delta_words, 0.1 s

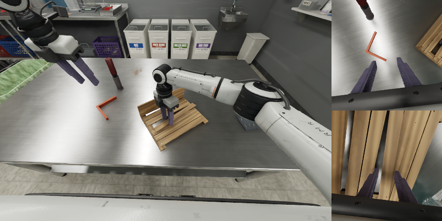R 11 493 335, 9 99 -14, 61 -16 -77, 44. L -316 272 377, 5 98 20, 98 -1 -20, 56. Base. Head 2 51. Camera 528, 0 78 63, 100 0 0

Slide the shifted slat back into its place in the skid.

R right 0 close 18 B500500500 E500500
